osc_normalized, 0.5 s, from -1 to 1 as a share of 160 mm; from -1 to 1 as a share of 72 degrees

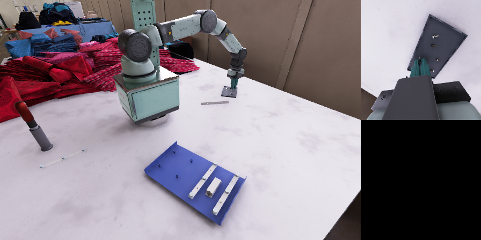R 39 598 27, 0 0 -100, -31 -95 0, 6. Camera 772 -308 553, -69 44 -58, 56 83 -3

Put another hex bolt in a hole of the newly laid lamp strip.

[0.227, -0.343, 0.190, -0.075, 0.021, 0.111, 0.91]
